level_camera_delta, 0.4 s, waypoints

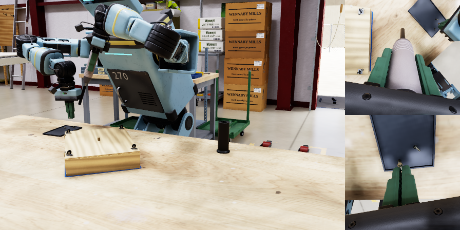R -457 347 1516, 5 100 3, -96 4 29, 2. L -320 118 1365, -35 94 4, -16 -11 98, 33. Base. Camera 1168, 0 22 97, 100 1 0

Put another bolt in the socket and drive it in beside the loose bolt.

R493525517515514499498 L500499500500500500467 B500500500
